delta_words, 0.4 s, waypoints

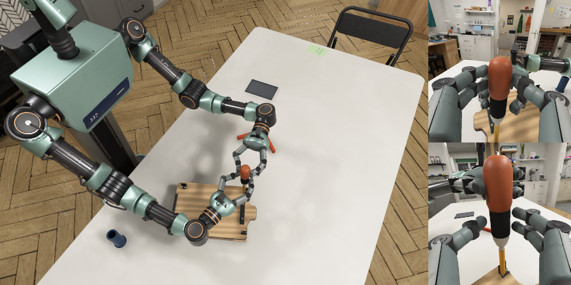R 55 872 429, 66 -4 75, 75 1 -66, 35, tips 0 -27 145, 12 26 146, -12 25 147. L 62 822 438, -37 5 -93, -93 0 37, 27, tips 0 23 144, 12 -22 146, -12 -22 146. Base. Camera 1088, -4 83 56, 100 5 0

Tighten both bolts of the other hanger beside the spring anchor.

R right 0 close 12t500507501i500493501m500496500 L right 0 close 15t500468484i500527489m500528489
